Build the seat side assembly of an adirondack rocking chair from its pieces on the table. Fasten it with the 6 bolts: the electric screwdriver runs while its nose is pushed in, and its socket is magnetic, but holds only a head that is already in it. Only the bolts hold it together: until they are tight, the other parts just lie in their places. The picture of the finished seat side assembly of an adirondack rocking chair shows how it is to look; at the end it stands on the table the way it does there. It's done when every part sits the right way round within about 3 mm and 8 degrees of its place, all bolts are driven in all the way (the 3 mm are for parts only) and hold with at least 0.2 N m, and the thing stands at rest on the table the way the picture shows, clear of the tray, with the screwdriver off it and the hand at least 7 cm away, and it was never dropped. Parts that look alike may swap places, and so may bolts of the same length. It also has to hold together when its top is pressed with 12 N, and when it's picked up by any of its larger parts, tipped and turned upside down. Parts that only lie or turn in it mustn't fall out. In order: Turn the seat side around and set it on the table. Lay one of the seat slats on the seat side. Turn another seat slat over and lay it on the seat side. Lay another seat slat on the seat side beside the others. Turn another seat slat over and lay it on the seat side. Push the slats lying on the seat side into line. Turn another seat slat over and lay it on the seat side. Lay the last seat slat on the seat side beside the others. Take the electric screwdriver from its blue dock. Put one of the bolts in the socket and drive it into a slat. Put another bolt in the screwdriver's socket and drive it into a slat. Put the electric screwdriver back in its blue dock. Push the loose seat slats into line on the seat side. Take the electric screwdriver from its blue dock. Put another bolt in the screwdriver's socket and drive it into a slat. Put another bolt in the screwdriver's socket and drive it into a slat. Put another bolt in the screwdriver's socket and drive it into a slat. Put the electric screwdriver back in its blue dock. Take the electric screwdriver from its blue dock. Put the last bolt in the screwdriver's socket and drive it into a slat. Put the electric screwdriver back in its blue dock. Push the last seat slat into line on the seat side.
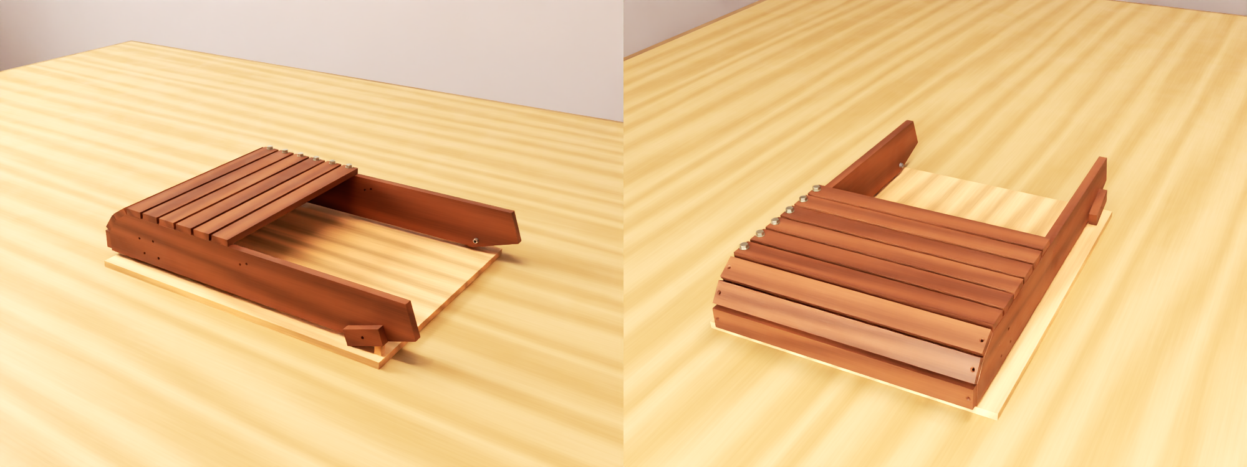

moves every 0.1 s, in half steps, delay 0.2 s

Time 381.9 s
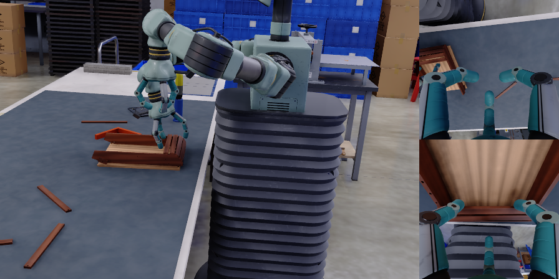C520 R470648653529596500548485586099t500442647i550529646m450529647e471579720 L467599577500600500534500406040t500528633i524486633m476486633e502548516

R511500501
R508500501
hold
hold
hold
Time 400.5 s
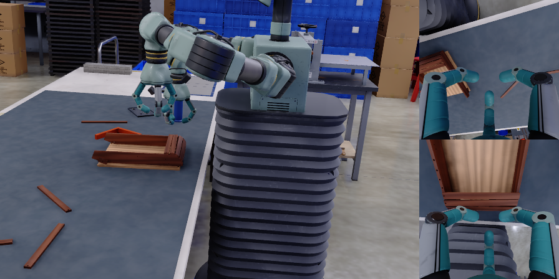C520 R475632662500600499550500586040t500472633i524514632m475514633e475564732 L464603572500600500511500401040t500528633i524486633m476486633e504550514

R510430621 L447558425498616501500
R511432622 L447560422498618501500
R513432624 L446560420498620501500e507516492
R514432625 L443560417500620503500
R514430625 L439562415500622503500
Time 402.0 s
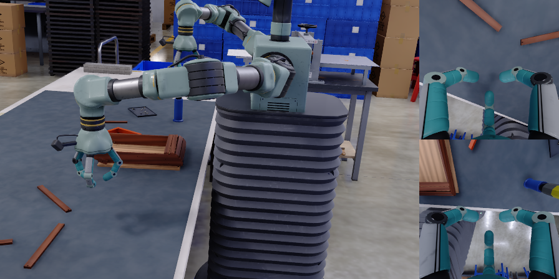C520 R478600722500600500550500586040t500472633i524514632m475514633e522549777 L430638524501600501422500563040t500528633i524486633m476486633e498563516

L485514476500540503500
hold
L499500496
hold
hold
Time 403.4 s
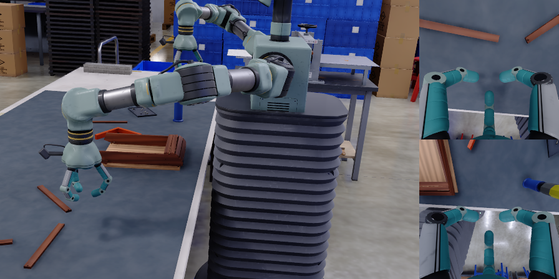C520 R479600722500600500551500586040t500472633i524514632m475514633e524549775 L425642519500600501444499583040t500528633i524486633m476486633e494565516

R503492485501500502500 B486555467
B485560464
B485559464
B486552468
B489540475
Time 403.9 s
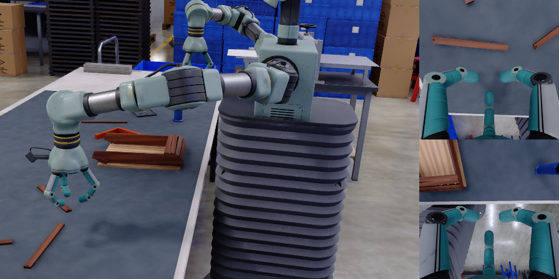C520 R491599704499600500559500581040t500472633i524514632m475514633e542549752 L418642508500600501452499588040t500528633i524486633m476486633e485565498

B494526484
hold
hold
hold
hold
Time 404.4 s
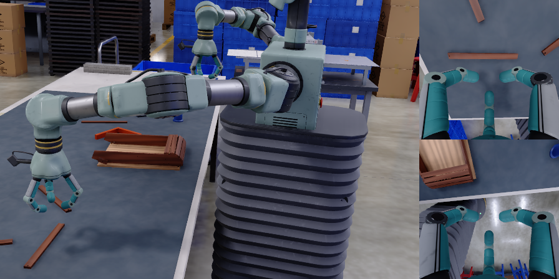C520 R497599694499600500564500577040t500472633i524514632m475514633e550549742 L412642502500600501458499591040t500528633i524486633m476486633e479565491

hold
R504494492
hold
hold
hold
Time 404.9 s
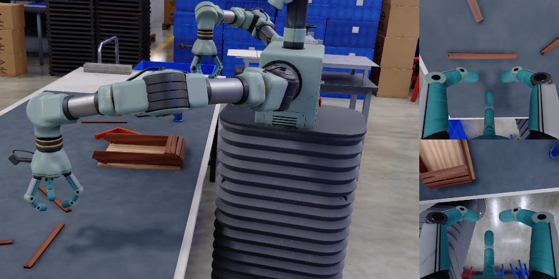C520 R498599695499600500564500577040t500472633i524514632m475514633e550549741 L412642503500600501458499591040t500528633i524486633m476486633e480565491

hold
hold
hold
hold
hold
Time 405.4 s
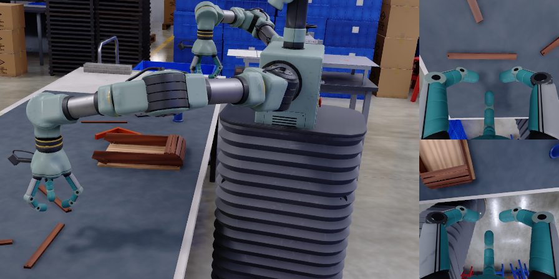C520 R498599695499600500564500577040t500472633i524514632m475514633e550549741 L412642503500600501458499591040t500528633i524486633m476486633e479565491

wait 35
L501504502
L497514503
L488534504500502500500
L480556504
L476574502
L474584500497502500500
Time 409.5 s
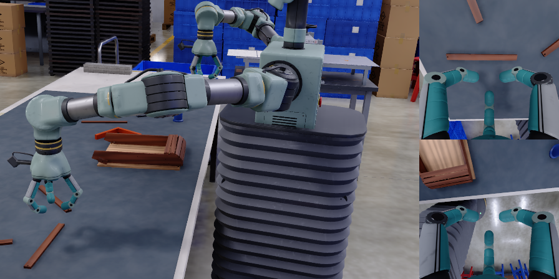C520 R498599695499600500564500577040t500472633i524514632m475514633e550549741 L411645503500600501458499591040t500528633i524486633m476486633e477568493

L480584498
L490578498498502501500
L499564498
L502548499
L500530500
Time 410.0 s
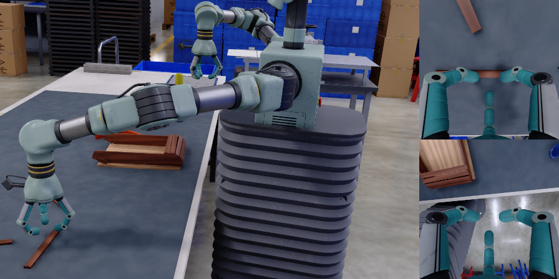C520 R497599695499600500564500577040t500472633i524514632m475514633e550549741 L406661503501600500459500591040t500528633i524486633m476486633e472578500

L501518502
L501508502
L503504500
hold
Lt500499500m501500500
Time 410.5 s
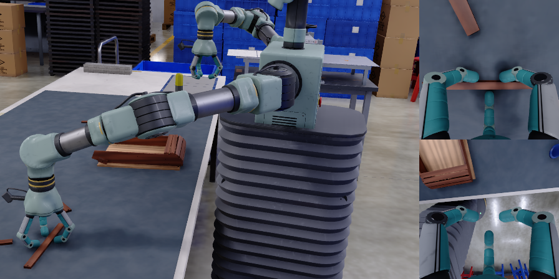C520 R498599695499600500564500577040t500472633i524514632m475514633e550549741 L406667503500600500459500591040t500528633i524486632m476486633e471581501

Lt500495500i496502500m504502500
Lt500494500i495503500m505503500
Lt500489500i490506500m510506500
Lt500490500i490506500m509505500
L504500499t500502500i500501500m501500500
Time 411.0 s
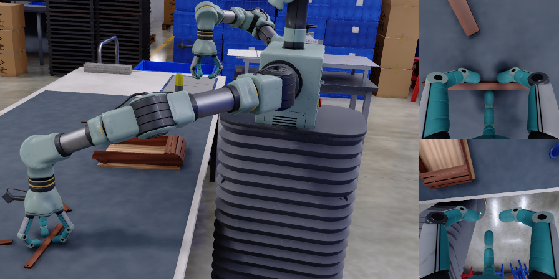C520 R498599695499600500564500577040t500472633i524514632m475514633e550549741 L406667503500600500459500591028t500522632i519489632m481489632e471581501

L506498498t500502499i499500498m502501498
hold
L504496499t500497499i496501498m505503498
hold
hold
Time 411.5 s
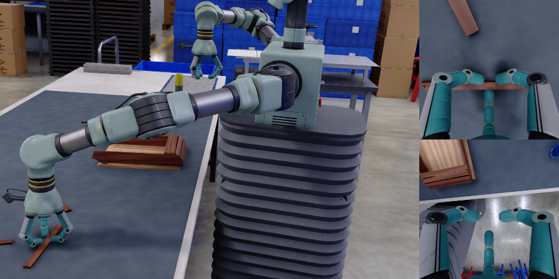C520 R497599695499600500564500577040t500472633i524514632m475514633e550549741 L406667503500600500459500591022t500520632i516492631m483490632e471581501

hold
hold
Lt500499499
hold
hold
hold
Lm504502498
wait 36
L503494500
L504484502
L505470503
L508446507
L510422512
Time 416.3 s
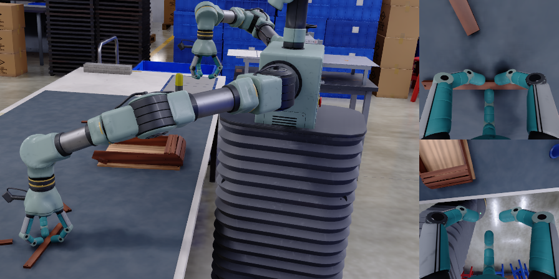C520 R497599695499600500564500577040t500472633i524514632m475514633e550549741 L406666503500600500459500591021t500519631i515492631m483490632e472580500

L511398520
L515384524
L517388537500500497500
L524404552501498494500
L530432579499498493500
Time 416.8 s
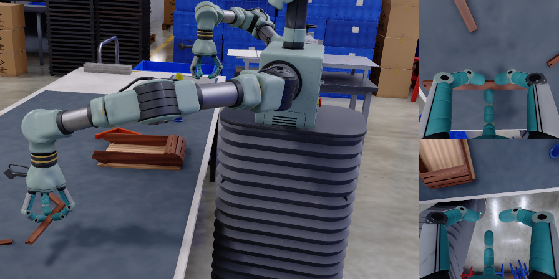C520 R498599695499600500564500577040t500472633i524514632m475514633e550549741 L408648507500600500459500591021t500519631i515492631m483490632e475569496

L536456602500498490500
L543476620500498490500
L548488626500498490500
L549496630498498488500e472484545
L550498632500498487500
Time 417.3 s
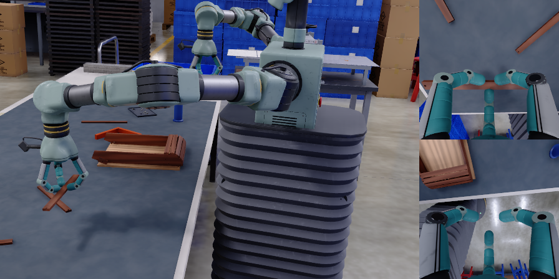C520 R497599695499600500564500577040t500472633i524514632m475514633e550549741 L414639526506600500458502591021t500519631i515492631m483490632e474562498

L551498633500496487500
L553498632501496489500
L554494634501496489500
L554492634501498489500
L551488633500498487500
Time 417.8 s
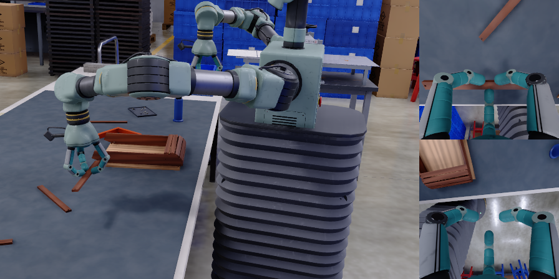C520 R497599695499600500564500577040t500472633i524514632m475514633e550549742 L424639552513599500457506590021t500519631i515492631m483490632e468560508

L549488630500498487500
L546490630500498487500
L548494629501498489500
L549496630500496490500
L549496630500496490500
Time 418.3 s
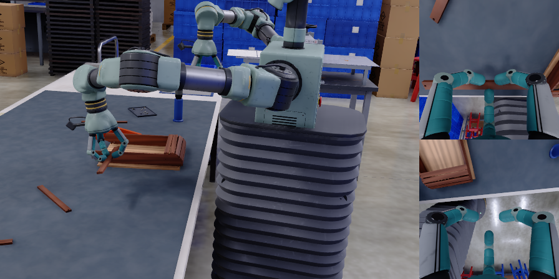C520 R498599695499600500564500577040t500472633i524514632m475514633e550549742 L433637578522598499456510589021t500519631i515492631m483491632e461560523

L549494633500496490500
L550496632501498489500
L550496632501498489500
L552496631501498489500
L552498631498496488500
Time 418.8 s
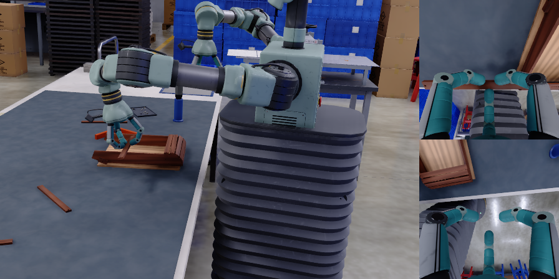C520 R498599695499600500564500577040t500472633i524514632m475514633e550549742 L442637604529596500455514588021t500519631i515492631m483491632e457562543

L550502632498498488500
L550504635498498488500
L548504636501498489500
L547500634501496489500
L545498631501496489500
